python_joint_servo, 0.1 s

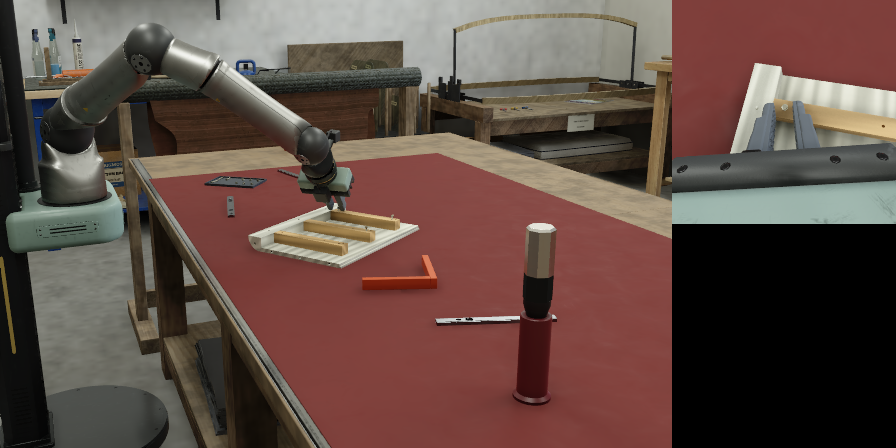R joints 66 56 40 87 17 46 -102, 589 -262 48, 45 53 -72, 76 -65 -1, 18. Torso joints 430. Base. Camera -23 -1872 496, 34 90 -28, 93 -36 -2
arm.servo_j([1.144, 0.983, 0.690, 1.518, 0.290, 0.796, -1.777])
arm.gripper.move(0.018)
torso.move(0.430)
base.move(0.000, 0.000, 0.000)

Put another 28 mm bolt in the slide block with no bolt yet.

arm.servo_j([1.145, 0.976, 0.691, 1.518, 0.291, 0.802, -1.773])
